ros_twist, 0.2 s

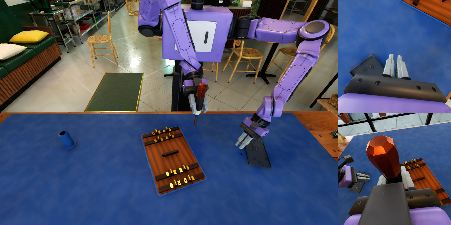R 515 30 230, 84 22 -49, 26 -97 0, 35. L 541 237 61, 24 -34 -91, -79 -61 1, 10. Base. Camera 989 -58 634, -74 -5 -68, -9 100 2

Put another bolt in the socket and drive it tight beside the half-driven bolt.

right_twist: {linear: {x: 0.000, y: 0.000, z: 0.000}, angular: {x: 0.00, y: 0.00, z: 0.00}}
right_gripper: {position: 0.026}
left_twist: {linear: {x: 0.016, y: 0.010, z: -0.001}, angular: {x: 0.49, y: -0.35, z: -1.04}}
left_gripper: {position: 0.010}
cmd_vel: {linear: {x: 0.000, y: 0.000}, angular: {z: 0.00}}
